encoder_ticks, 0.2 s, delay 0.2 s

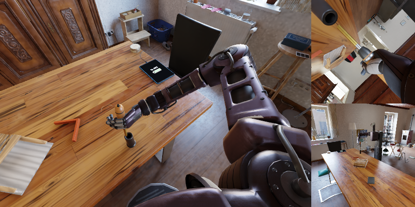R joints 87 42 -131 104 -144 -38 113, 436 10 232, 58 81 -6, -81 57 -16, 0, tips 16 58 95, 17 64 105, 4 36 102, -10 51 101, -23 72 92. Torso joints 732. Base. Head -24 53. Camera 119 -33 685, 55 -24 -80, -41 -91 0
3033,2527,561,3227,411,1615,3332,0,16,58,95,17,64,105,4,36,102,-10,51,101,-23,72,92,732,0,0,2048,1775,2652

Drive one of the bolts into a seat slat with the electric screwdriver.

3035,2522,561,3226,414,1619,3336,0,18,80,76,17,54,105,4,31,99,-10,50,101,-23,74,92,732,5,7,2055,1775,2652
